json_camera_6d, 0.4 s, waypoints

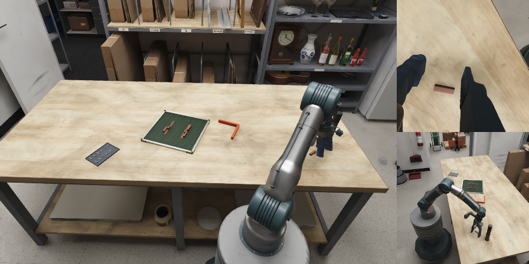R 620 112 1258, 9 92 37, -81 28 -52, 66. Base. Camera 926, 1 -77 -63
{"arm": {"position": [0.620, 0.112, 1.258], "rotation": [0.584, 0.255, -0.770, -0.807, 0.282, -0.519], "gripper": 0.066}, "base": [0.000, 0.000, 0.000]}

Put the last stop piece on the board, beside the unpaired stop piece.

{"arm": {"position": [0.625, 0.122, 1.258], "rotation": [0.605, 0.495, -0.624, -0.791, 0.284, -0.542], "gripper": 0.066}, "base": [0.000, 0.000, 0.000]}
